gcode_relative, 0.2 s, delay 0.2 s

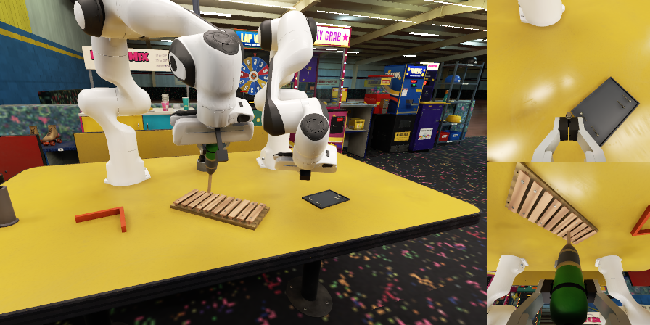R 529 -64 238, -50 1 -86, 0 -100 -1, 36. L 455 270 116, -65 34 -68, 46 89 1, 2. Camera 1155 -175 401, -91 29 -30, 30 95 1

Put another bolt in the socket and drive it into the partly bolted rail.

T1 G91 G1 X-7.4 Y26.4 Z21.2 A-0.1 B-1.4 C-0.1 S0.1
T2 G91 G1 X0.7 Y-5.2 Z2.9 A0.7 B4.1 C13.1 S0.0
